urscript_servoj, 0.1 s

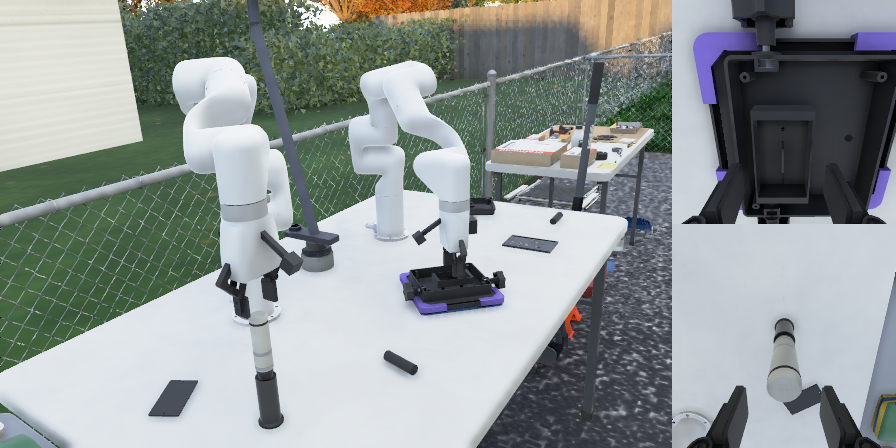R joints -35 -8 -6 121 -1 67 -41, 382 -618 257, 0 0 -100, 0 -100 0, 60. L joints 68 19 -30 119 14 45 -105, 450 12 94, -1 0 -100, -71 71 0, 66. Camera 1039 -1213 677, -59 74 -32, 80 60 -7
servoj([-0.6125, -0.1391, -0.1114, 2.1091, -0.0138, 1.1713, -0.7176]) # right
rq_move(84) # right
servoj([1.1829, 0.3342, -0.5256, 2.0780, 0.2404, 0.7878, -1.8407]) # left
rq_move(67) # left

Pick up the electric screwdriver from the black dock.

servoj([-0.6116, -0.1385, -0.1156, 2.1721, -0.0112, 1.0958, -0.7212]) # right
servoj([1.1526, 0.3164, -0.5458, 2.0746, 0.2312, 0.8088, -1.8482]) # left
rq_move(94) # left
